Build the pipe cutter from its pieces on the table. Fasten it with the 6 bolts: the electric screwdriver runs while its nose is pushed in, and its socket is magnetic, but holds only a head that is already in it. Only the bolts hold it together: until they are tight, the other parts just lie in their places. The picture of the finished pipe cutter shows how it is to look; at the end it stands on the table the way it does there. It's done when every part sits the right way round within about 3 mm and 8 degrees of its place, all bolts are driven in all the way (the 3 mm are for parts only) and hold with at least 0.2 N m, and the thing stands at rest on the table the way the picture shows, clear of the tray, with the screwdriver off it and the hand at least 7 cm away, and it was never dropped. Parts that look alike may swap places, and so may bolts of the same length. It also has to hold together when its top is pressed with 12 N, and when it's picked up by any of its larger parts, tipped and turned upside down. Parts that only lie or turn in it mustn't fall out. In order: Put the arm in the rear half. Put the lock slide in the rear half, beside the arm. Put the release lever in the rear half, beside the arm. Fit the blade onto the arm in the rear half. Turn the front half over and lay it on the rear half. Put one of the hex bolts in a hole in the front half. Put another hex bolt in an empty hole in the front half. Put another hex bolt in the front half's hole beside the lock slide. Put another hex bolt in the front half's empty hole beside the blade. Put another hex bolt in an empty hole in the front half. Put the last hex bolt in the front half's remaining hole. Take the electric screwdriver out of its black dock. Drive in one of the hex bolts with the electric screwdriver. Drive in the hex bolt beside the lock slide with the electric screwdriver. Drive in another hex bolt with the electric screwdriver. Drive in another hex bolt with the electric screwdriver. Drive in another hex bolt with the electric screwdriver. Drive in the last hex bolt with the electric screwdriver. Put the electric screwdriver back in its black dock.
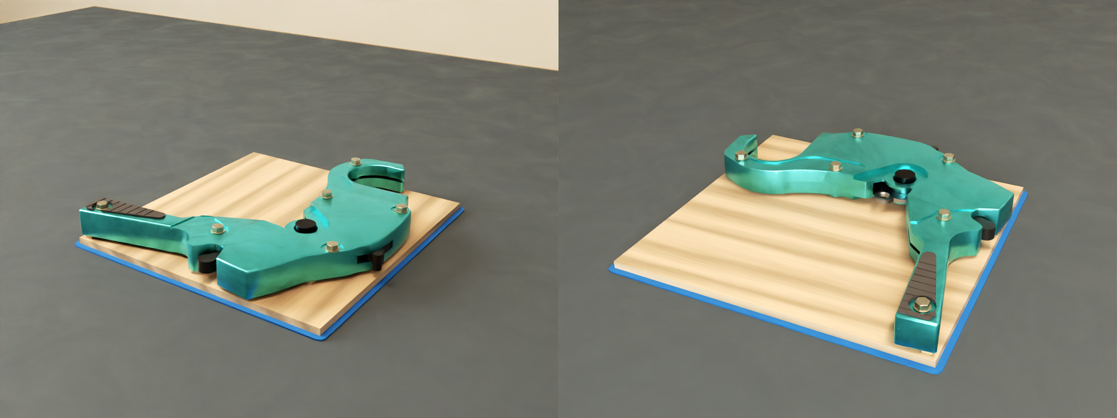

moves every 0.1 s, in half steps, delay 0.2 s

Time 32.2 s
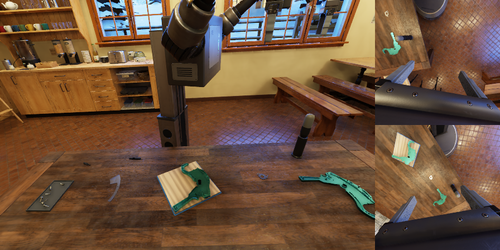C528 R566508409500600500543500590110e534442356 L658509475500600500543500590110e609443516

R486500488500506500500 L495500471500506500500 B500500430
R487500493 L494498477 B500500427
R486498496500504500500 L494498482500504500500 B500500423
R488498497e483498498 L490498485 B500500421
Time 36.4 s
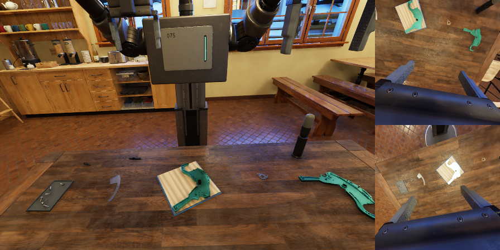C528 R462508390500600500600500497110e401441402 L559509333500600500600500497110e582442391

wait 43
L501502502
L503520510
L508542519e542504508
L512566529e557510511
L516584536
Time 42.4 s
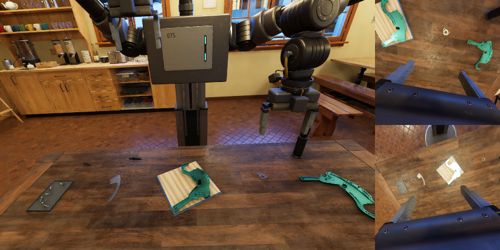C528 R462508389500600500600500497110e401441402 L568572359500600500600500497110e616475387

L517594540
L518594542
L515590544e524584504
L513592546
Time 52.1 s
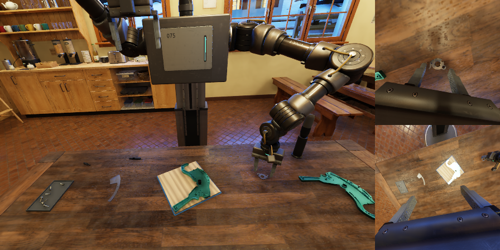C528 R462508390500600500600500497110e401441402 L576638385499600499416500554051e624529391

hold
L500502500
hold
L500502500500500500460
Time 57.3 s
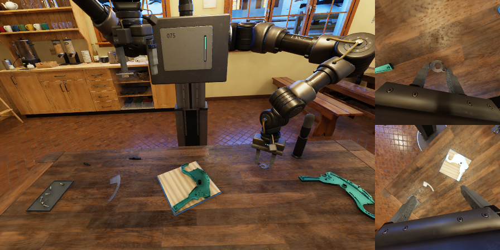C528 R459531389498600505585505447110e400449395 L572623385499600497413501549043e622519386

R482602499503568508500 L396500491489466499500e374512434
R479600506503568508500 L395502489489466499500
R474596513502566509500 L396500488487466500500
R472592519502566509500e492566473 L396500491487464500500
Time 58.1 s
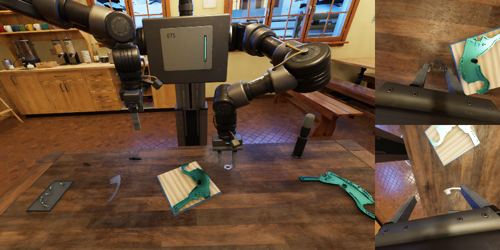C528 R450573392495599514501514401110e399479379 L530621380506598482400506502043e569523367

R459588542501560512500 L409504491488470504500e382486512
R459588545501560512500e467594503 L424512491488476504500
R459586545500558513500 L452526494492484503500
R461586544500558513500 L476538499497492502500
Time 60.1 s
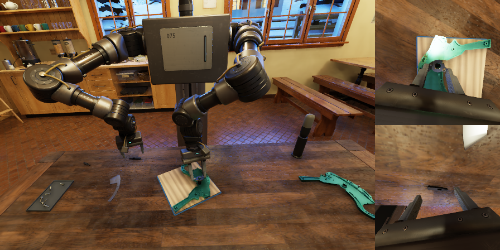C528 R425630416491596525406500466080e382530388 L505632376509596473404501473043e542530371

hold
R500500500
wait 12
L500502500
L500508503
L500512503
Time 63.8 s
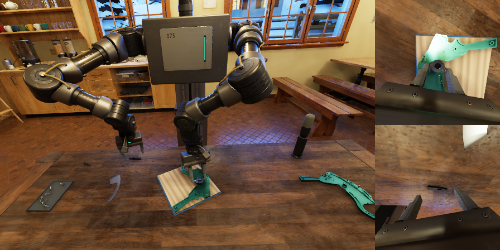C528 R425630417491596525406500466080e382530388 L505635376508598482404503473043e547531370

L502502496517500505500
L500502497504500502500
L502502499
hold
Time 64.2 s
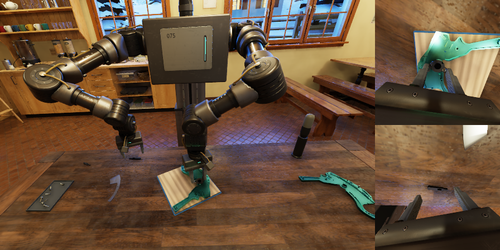C528 R425630416491596525406500466080e382530388 L505635376503600500404503473043e553531369

L502500499
hold
hold
hold
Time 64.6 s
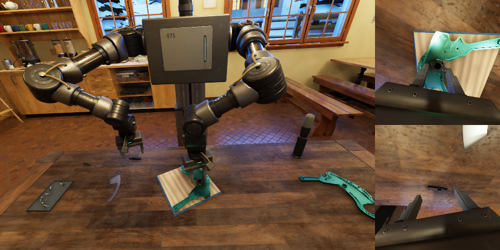C528 R425630416491596525406500466080e382530388 L505635376503600500404503473043e553531369

Le528554513
hold
hold
hold
hold
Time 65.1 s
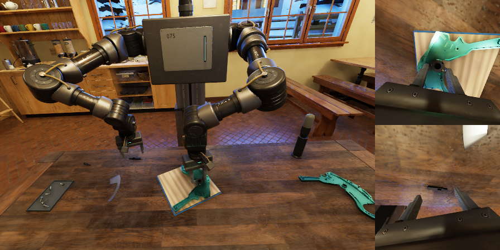C528 R425630416491596525406500466080e382530388 L505635376503600500404502473043e557538371

hold
hold
hold
hold
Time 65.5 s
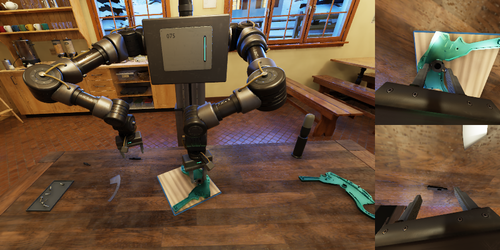C528 R425630416491596525406500466080e382530388 L505635376503600500404503473043e557538371

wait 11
L502502499
L502506499
L500508500
L500510500
L500510500
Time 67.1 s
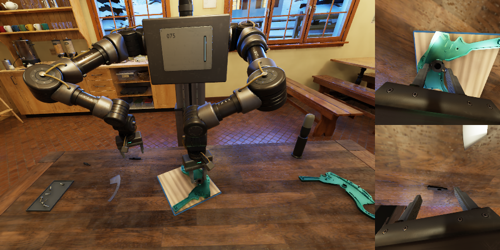C528 R425630416491596525406500466080e382530388 L505635376503600500404503473043e557538371

L502508499
hold
L502502499
hold
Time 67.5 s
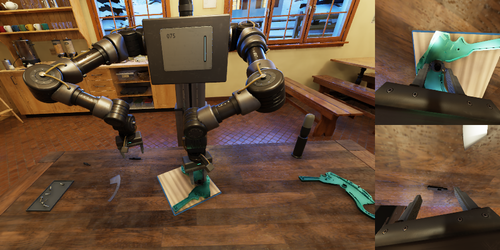C528 R425630416491596525406500466080e382530388 L505637376503600500404503473043e557539371

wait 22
L502502499500500500514
L502502499500500500506
hold
hold
hold
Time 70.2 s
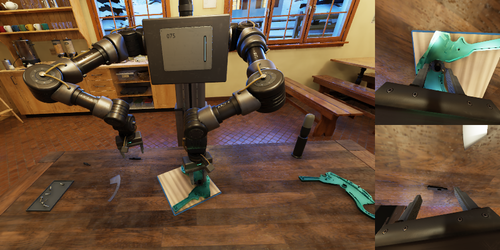C528 R425630416491596525406500466080e382530388 L505637376502600500404502473050e556539371

hold
L503494500
L503482500
L501470502499500498514
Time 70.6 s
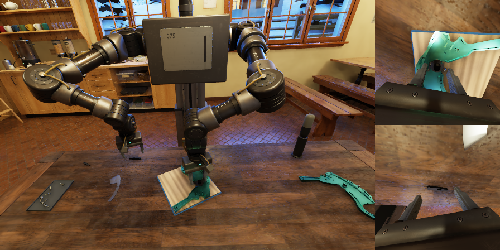C528 R425630416491596525406500466080e382530388 L505637376502600500404502473048e557539371

L500464503
L498470504502500499521
L498476501e497474492
L497484500
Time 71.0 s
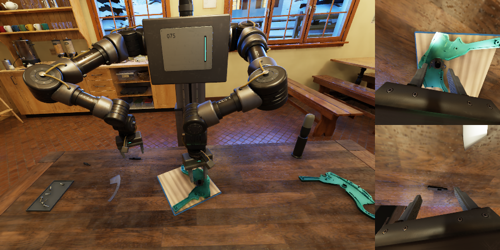C528 R425630416491596525406500465080e382530388 L505631376503600499404503473059e557535370

L500492500
hold
hold
hold
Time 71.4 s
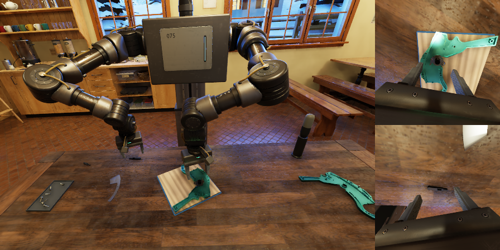C528 R425630416491596525406500466080e382530388 L505628376503600500404503473070e556532369

hold
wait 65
R500500500500500500494
R498502501498490497500
R500502503497476492489
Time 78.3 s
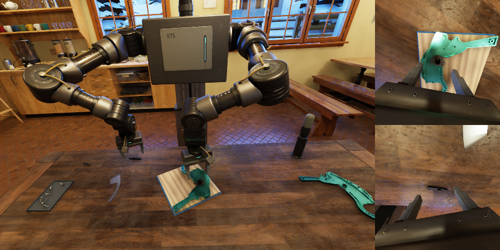C528 R425630416491596525406500465076e382530388 L505628376503600500404503473070e556532369

R497504505494460487500
R495506507493446485489e477514523
R496508508490440485500
R498510507490438485490
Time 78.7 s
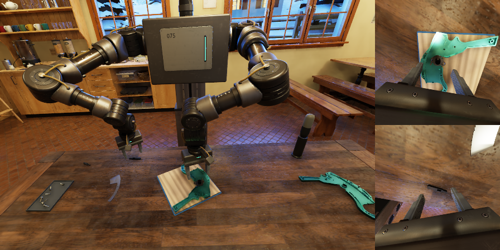C528 R424631417493598519419506441054e379532391 L505628376503600500404503473070e556532369

R495508504489436486500
R495506507490434487491
R495506507490436490500
R495506507490440490496
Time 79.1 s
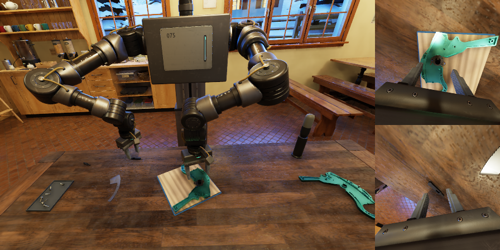C528 R424633419496599510456507410035e374535396 L505628376503600500404503473070e556532369

R497504505489450493500
R498504504492464496500
R500502503496478498500
R500500500
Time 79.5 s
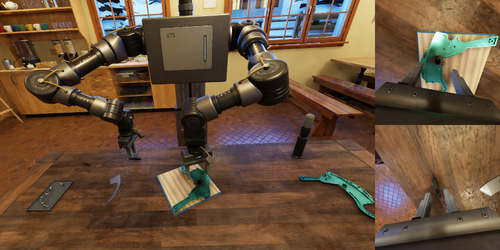C528 R423634420499600502492502400031e369537401 L505628376503600500404503473070e556532369

hold
hold
R500500500
hold
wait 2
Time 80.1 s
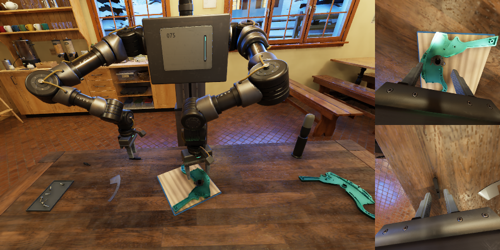C528 R423634420500600502496502400031e369537402 L505628376503600500404503473070e556532369

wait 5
R500500500500500500487
R500508500
R498522501502500499485
R498528501503502500500
R498522501
R500512500500500500500
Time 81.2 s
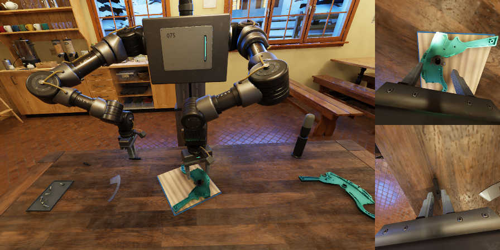C528 R422637420500600503495503400016e368539403 L505628376503600500404503473070e556532369

hold
hold
R501500502500500500484
hold
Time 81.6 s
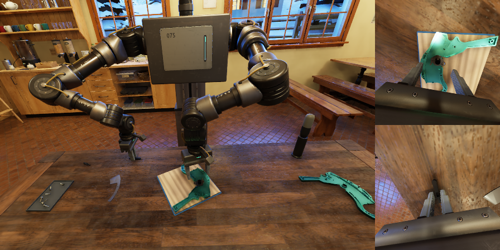C528 R422639420500600503495503400016e368540404 L505628376503600500404503473070e556532369

R500500500
hold
hold
hold
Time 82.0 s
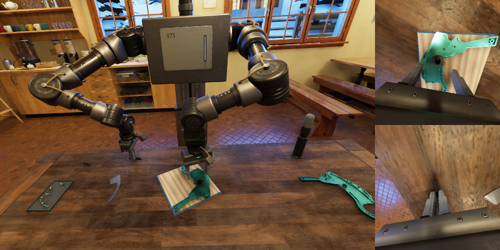C528 R423639420500600503495503400008e369540404 L505628376503600500404503473070e556532369

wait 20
R500498500 L500498500
R500480500 L503484500
R499458498e501470482 L507464502498502501504e507464489
R505436496500502500500 L535462503
R512424496500504500500 L568472502500500500500
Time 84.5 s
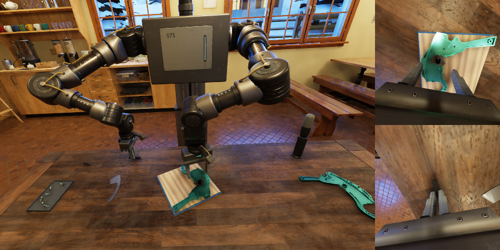C528 R422635420500600503495503400008e368537402 L505625376503600500404503473074e557529368

R529432482501512502500 L590480501
R548454467500522503500 L595482504501500502500e594476500
R565476456500532503500 L596482503
R577492449500540500500 L598480502501500502504
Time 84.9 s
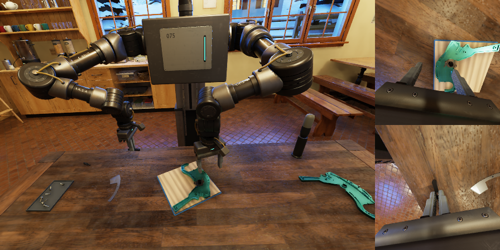C528 R428622416500600502486502401008e376528391 L522620377502600499404502473074e574524367

R583498444500544500500e594486439 L598480504
R585498443498544501500 L598478504500500500503
R585498440498542501500 L598482504
R585498440498542501500 L596484503501500502500
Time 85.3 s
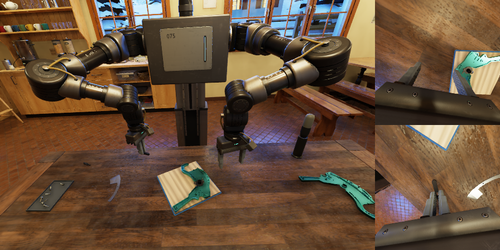C528 R445620405499600502456502410008e396525378 L543615378501600499404501473077e596519371

R584500442497542500500 L595482501e597472546
R582500443499544498500 L595480501
R581498444500544500500 L591480502
R582498446498542501500 L585482502500500500503
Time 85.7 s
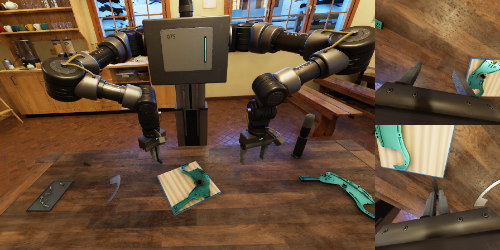C528 R463621392500600501430501429008e413525372 L564611378500600500404500473077e617514382

R583500444497542500500 L570486501
R583500444497542500500e572498494 L552490502
R582500443499542498500 L530494499
R584500442499544498500
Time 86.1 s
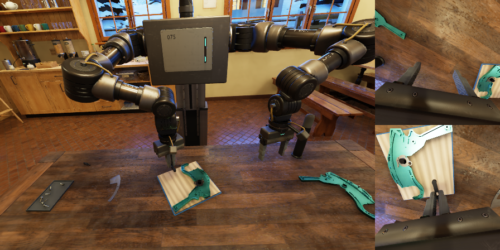C528 R481620380499600501411500454008e429525370 L579608379500600500404500473080e631510393

R585502440497544500500 L500500500
R584500442497542500500
R568508454497534500500
R546520468499524498500
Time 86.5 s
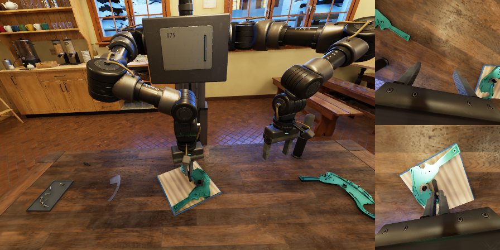C528 R500621368500600501401500485008e446526371 L580608379500600500404500473080e632510394

R526534482499514498500
R511544491
R502546496
R500542497498500501500
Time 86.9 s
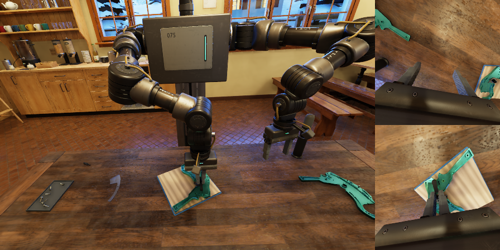C528 R507627364500600500400500497008e454531374 L580608379500600500404500473080e632510394

R500526500
R500510500
hold
hold
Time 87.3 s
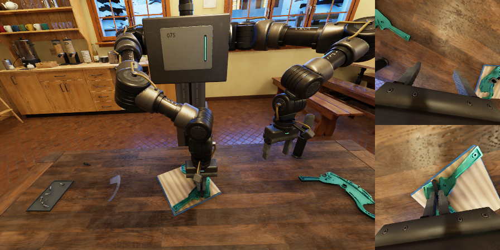C528 R507633363499600500400499497008e456535376 L580608379500600500404500473080e632510394

hold
hold
hold
hold
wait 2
